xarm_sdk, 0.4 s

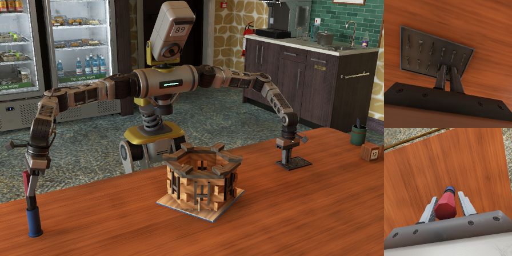R 391 -680 173, -2 -29 -96, -100 5 0, 48. L 403 460 17, 0 0 -100, 3 -100 0, 11. Base. Camera 1688 -857 827, -80 49 -34, 52 85 1
right.set_servo_cartesian([391.0, -680.4, 173.4, 179.8, -16.7, -92.6])
right.set_gripper_position(373)
left.set_servo_cartesian([402.8, 459.9, 17.1, -180.0, -0.1, 1.7])
left.set_gripper_position(83)
base.move(0.0, 0.0, 0.0)

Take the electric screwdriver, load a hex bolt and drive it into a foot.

right.set_servo_cartesian([390.5, -685.4, 171.3, 180.1, -17.0, -93.1])
right.set_gripper_position(396)
left.set_servo_cartesian([402.7, 459.9, 13.1, -180.0, -0.2, 1.7])
